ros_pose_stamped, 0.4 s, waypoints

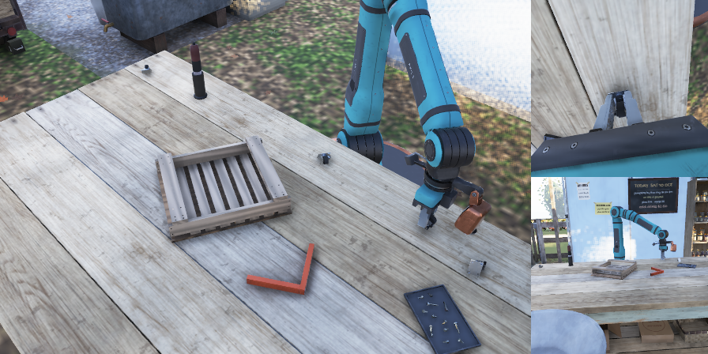R 345 380 35, 0 0 -100, -100 0 0, 19. Base. Camera 1161 638 889, -52 -52 -68, -70 72 -1
pose: {position: {x: 0.3453, y: 0.3801, z: 0.0347}, orientation: {x: -0.705, y: 0.709, z: 0.000, w: 0.002}}
gripper: {position: 0.0190}
base: {forward: 0.0000, left: 0.0000, turn_left: 0.000}

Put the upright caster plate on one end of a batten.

pose: {position: {x: 0.3851, y: 0.3074, z: 0.0773}, orientation: {x: -0.534, y: 0.845, z: 0.002, w: 0.002}}
gripper: {position: 0.0111}
